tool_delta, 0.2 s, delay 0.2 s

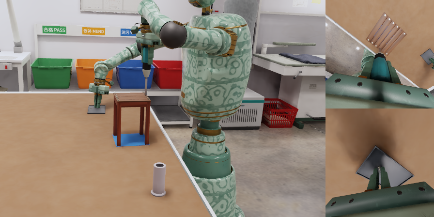R -344 570 1925, -8 99 -15, 86 0 -50, 7. L -55 235 1502, 0 100 0, -63 0 78, 34. Base. Camera 588, 1 28 96, 100 -5 0

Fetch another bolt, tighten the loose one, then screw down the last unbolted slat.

R500501503500500500501 L500500503501500500466 B500500500
